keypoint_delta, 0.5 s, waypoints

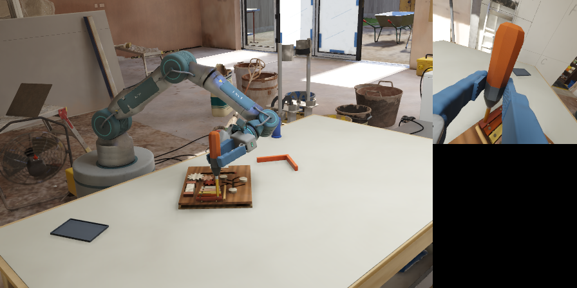R -41 545 1392, -76 25 -60, -62 -1 79, 33. Base. Camera 713, -2 34 94, 100 5 0

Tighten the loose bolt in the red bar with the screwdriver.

R500500500492500511509500490
